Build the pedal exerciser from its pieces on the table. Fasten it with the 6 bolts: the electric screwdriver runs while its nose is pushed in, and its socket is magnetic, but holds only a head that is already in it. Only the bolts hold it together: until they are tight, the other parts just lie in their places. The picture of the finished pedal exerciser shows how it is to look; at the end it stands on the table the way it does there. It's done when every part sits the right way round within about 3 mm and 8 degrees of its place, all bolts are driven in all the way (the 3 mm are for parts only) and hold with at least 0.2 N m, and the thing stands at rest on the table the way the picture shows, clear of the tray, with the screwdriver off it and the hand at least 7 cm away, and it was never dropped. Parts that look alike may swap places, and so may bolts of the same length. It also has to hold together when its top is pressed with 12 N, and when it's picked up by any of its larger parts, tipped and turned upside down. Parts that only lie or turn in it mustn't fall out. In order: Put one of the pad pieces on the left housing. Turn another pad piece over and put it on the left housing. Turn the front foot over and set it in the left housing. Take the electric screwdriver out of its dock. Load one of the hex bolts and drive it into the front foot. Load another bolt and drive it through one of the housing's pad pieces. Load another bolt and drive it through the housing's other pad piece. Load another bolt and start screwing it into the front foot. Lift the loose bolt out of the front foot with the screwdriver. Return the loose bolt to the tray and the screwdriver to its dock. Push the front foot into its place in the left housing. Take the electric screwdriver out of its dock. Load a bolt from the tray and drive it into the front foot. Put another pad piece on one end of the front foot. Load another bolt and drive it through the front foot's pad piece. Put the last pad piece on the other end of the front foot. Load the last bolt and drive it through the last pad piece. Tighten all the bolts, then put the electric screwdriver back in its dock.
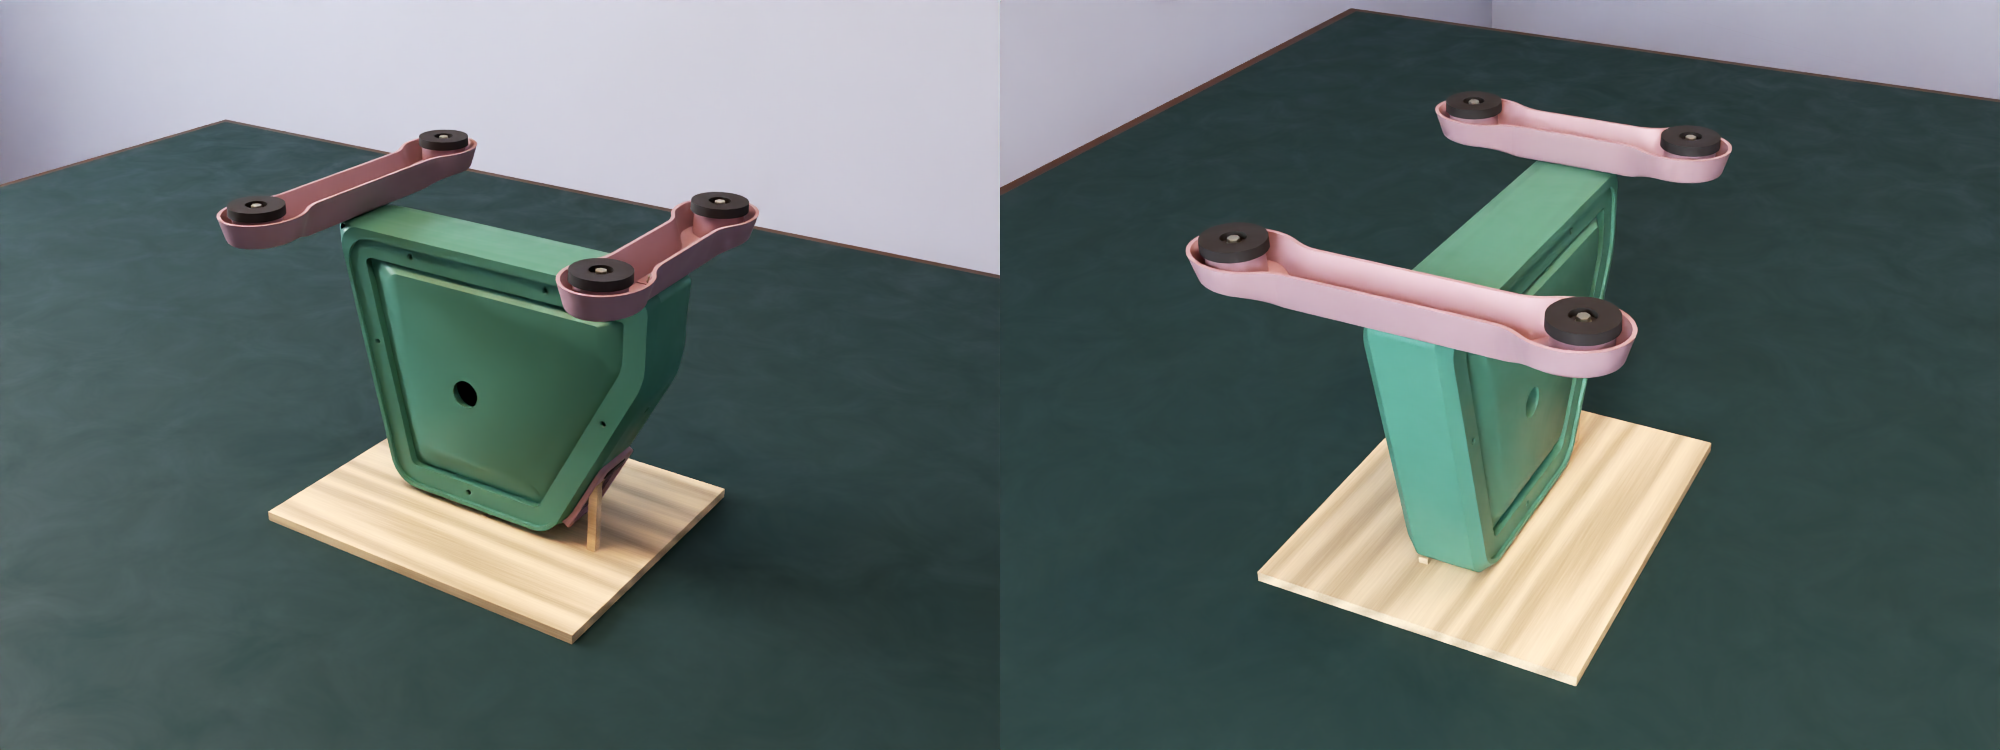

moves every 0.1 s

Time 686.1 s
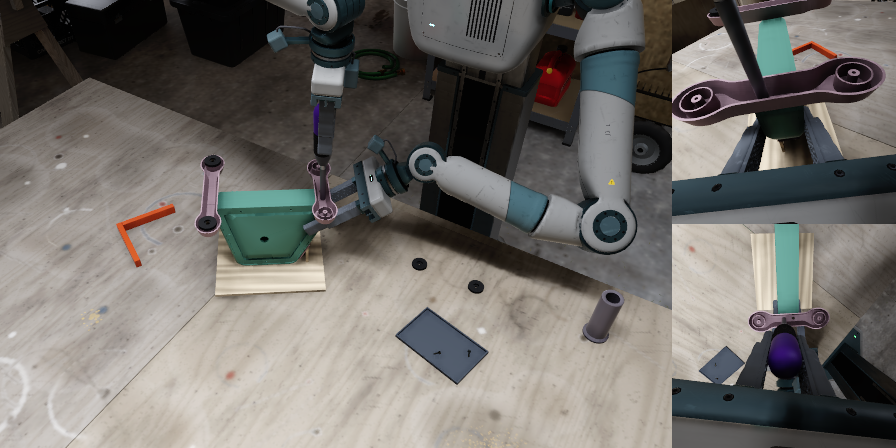C544 R498662471494600506507495600033e441593527 L487713475414550492491499600047e624694455

hold
hold
hold
hold
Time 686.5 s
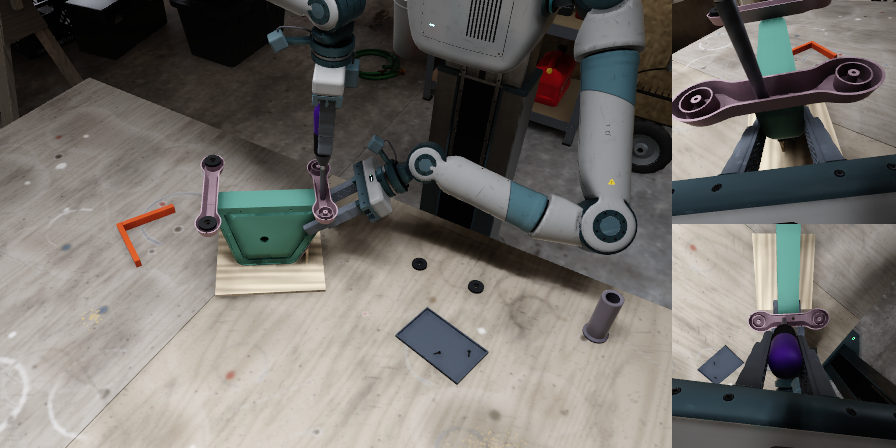C544 R498662471494600506506495600033e441593527 L487713475414550492491499600047e624694455

hold
hold
hold
hold
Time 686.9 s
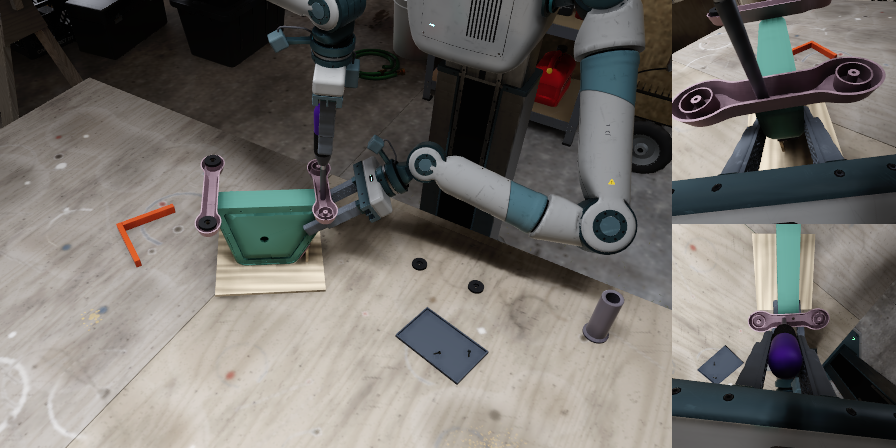C544 R498662471494600506506495600033e441593527 L487713475414550492491499600047e624694455

hold
hold
hold
hold
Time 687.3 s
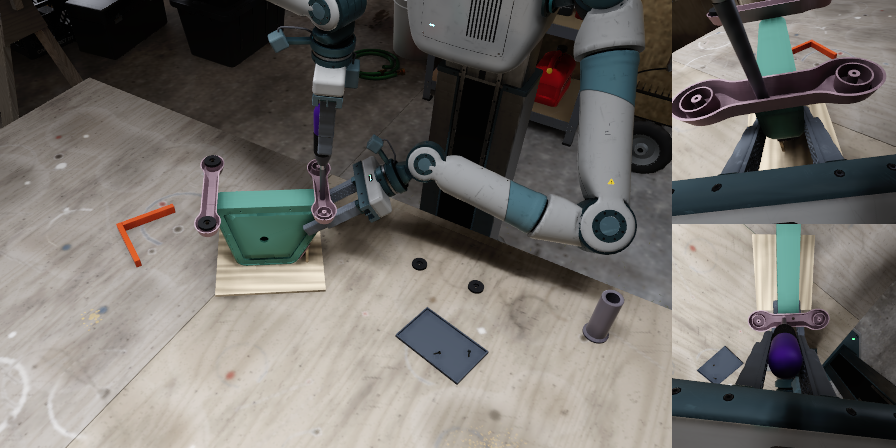C544 R498662471494600506506494600033e441593527 L487713475414551492491499600047e624694455

hold
hold
hold
hold
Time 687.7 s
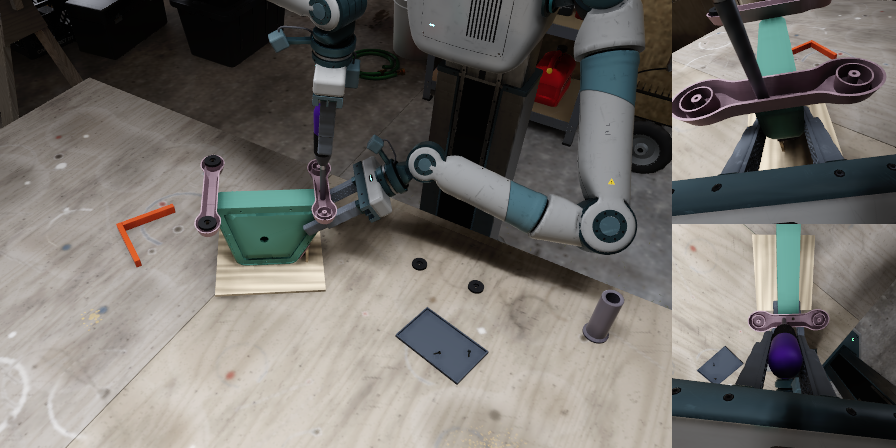C544 R497662471494600506506494600033e441593527 L487713475414551492491499600047e624694455

hold
hold
hold
R500498499498496504500
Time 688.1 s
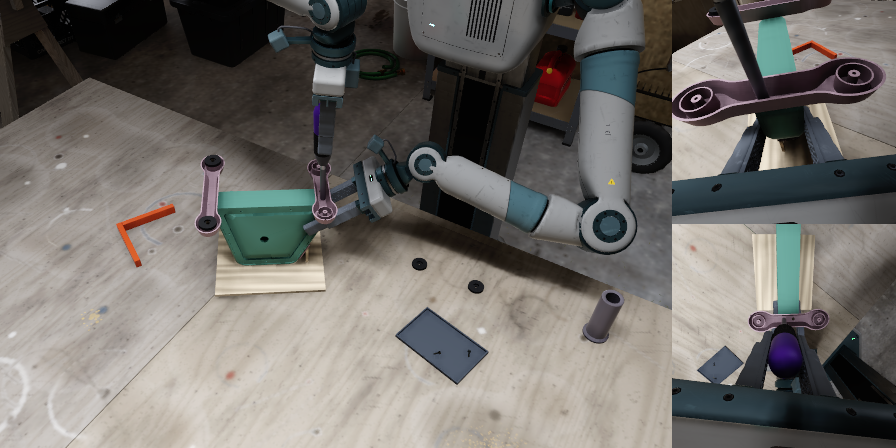C544 R498662471494600506506495600033e441593527 L487713475414551492491499600047e624694455

R501498499498489504500
R501498500498481504500
R502498500497476503500
R502498500497474503500
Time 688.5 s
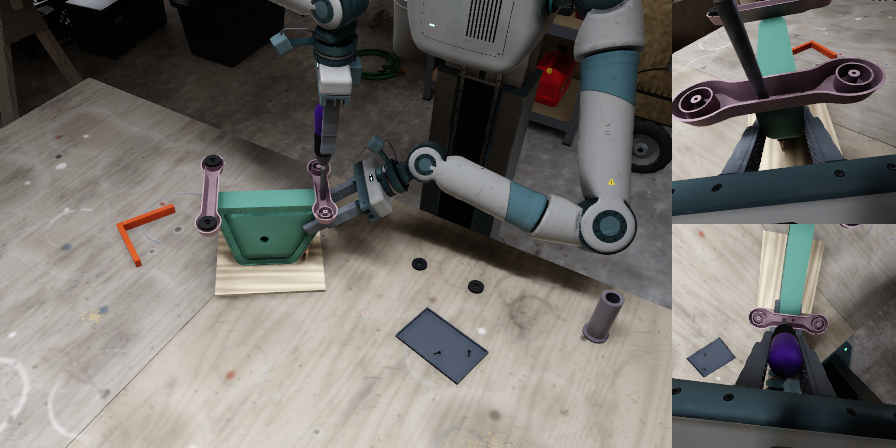C544 R498662472493600505488494599033e441594527 L487713475414550492490499600047e624694455

R502498500497474503500
R502498499497474503500
R503497499496473503500
R502498499496477503500
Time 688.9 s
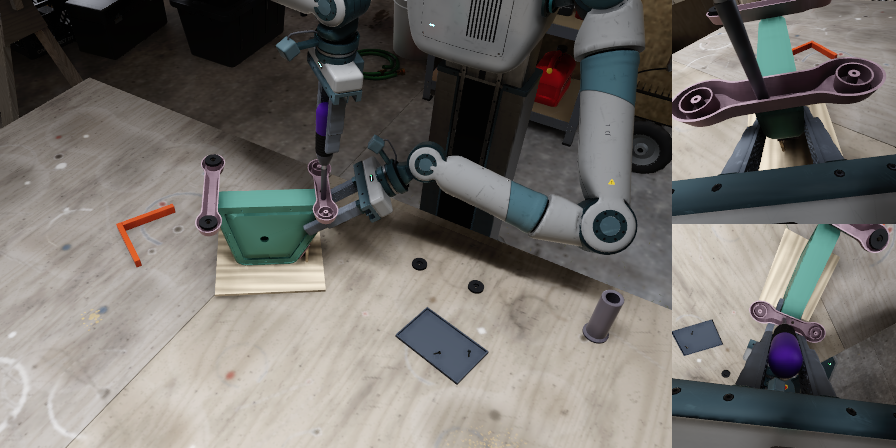C544 R498662472492600503461494592033e441595527 L487713475414550492490499600047e624694455

R502498499496484503500
hold
hold
hold
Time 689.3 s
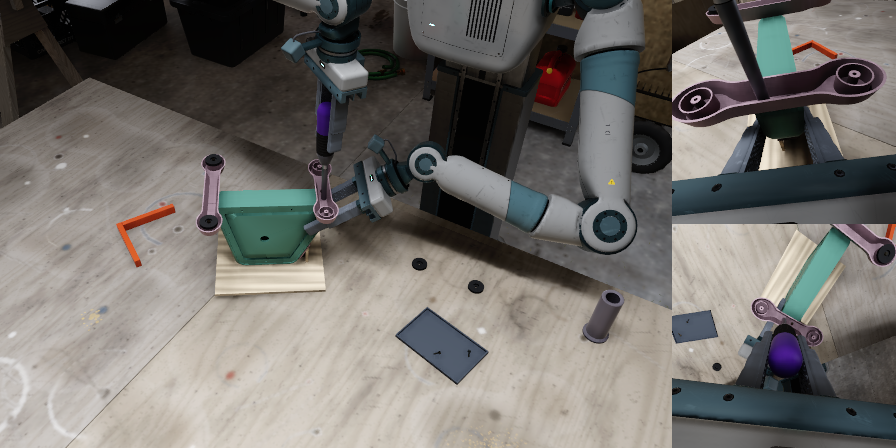C544 R499662473492600502452494588033e440595528 L487713475414550492490499600047e624694455

hold
hold
hold
hold
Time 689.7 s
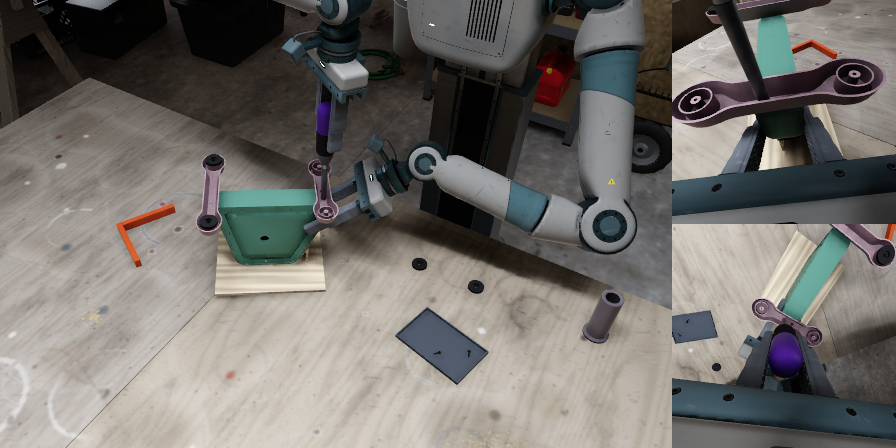C544 R498662473492600502452494588033e440595528 L487713475414551492490500600047e624694455

R501497497
hold
hold
hold
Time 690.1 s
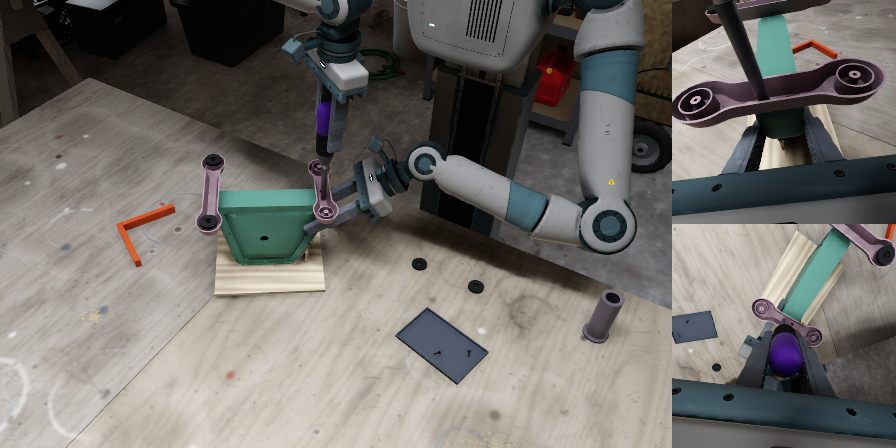C544 R498662473491600502452494588033e441595528 L487713475414551492490499600047e624694455

hold
hold
hold
hold
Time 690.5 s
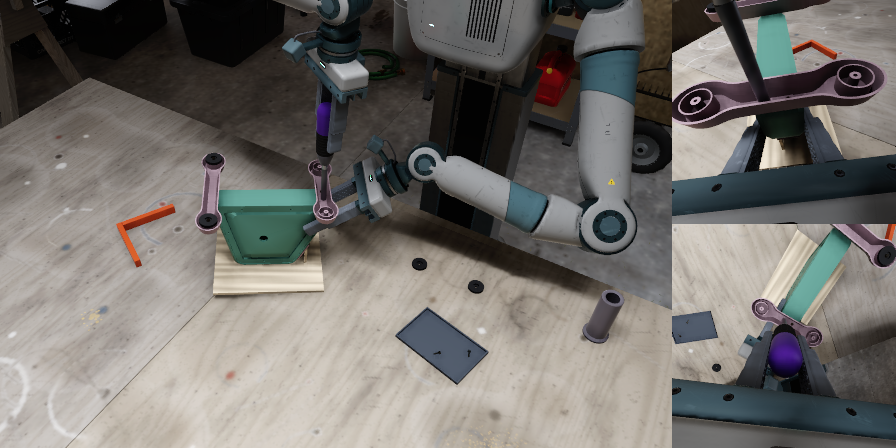C544 R498662473491600502452494588033e441595528 L487713475414551492491499600047e624694455

hold
hold
hold
hold
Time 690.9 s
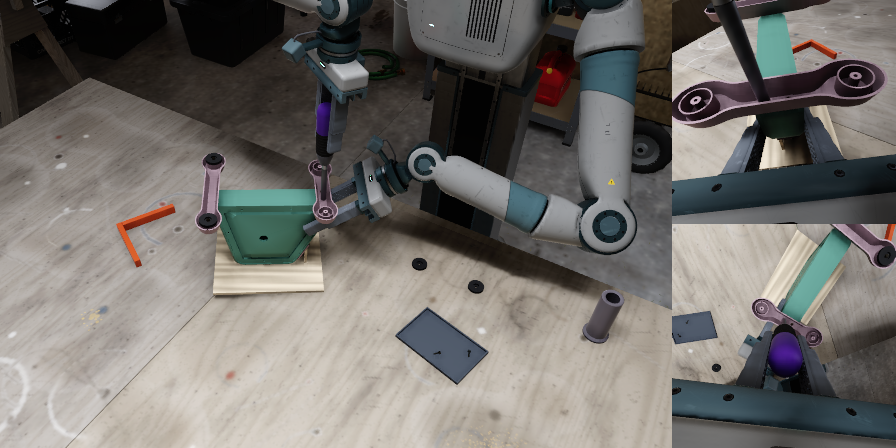C544 R498662473491600502452494588033e441595527 L487713475414551493491500600047e624694455

hold
R501497498496498502500
R501498498496492502500e500496501
R502497499496484501500
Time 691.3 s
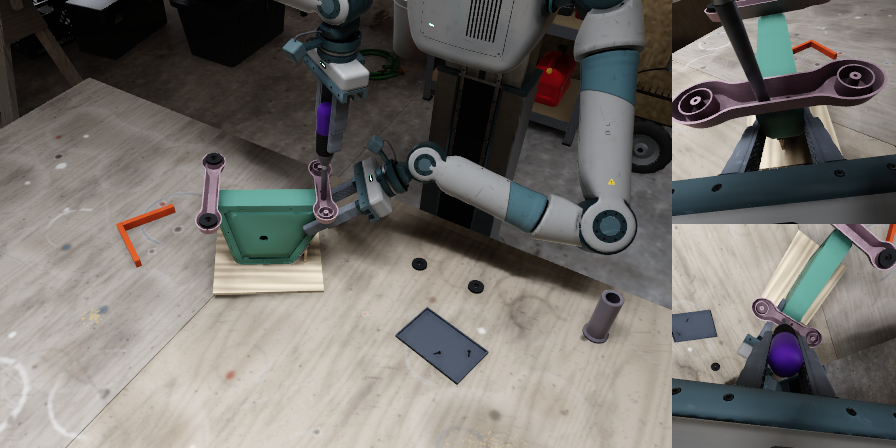C544 R498662473491600501451494587033e441595528 L487713475414551492491500600047e624694455

R502497500496478502500
R502497500496475501500
R502497500496474501500
R502497500496473501500
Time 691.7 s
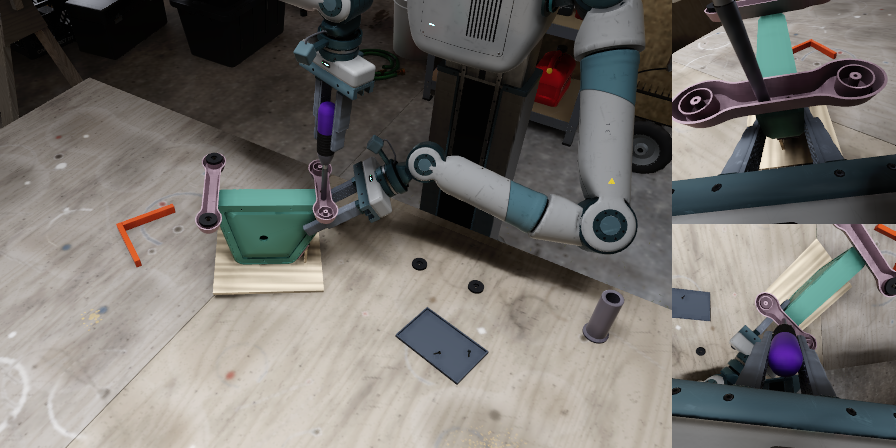C544 R499662473491600499429494570033e440595528 L487713475414551492491500600047e624694455

R502496499496473500500
R502497500496474501500
R502496499496481500500
hold
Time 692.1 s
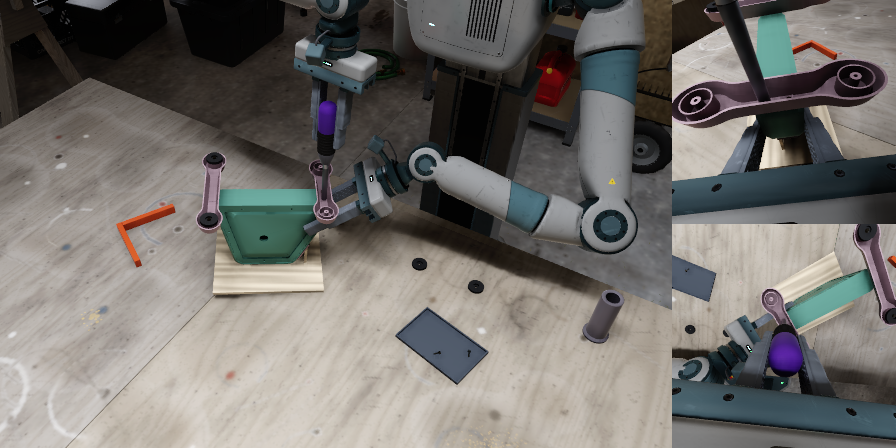C544 R498662474492600497414495551033e438597530 L487713475414550492491500600047e624694455

hold
hold
hold
hold
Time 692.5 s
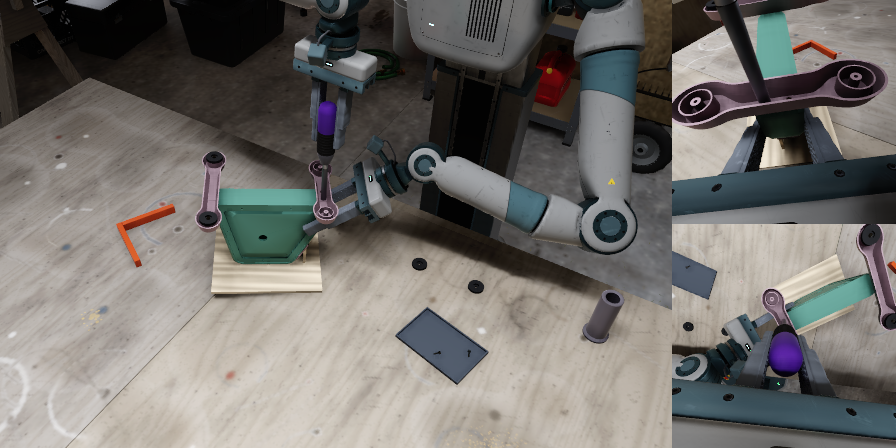C544 R498662474492600497413494549033e438597530 L487713475414551493492500600047e624694455

hold
hold
hold
hold
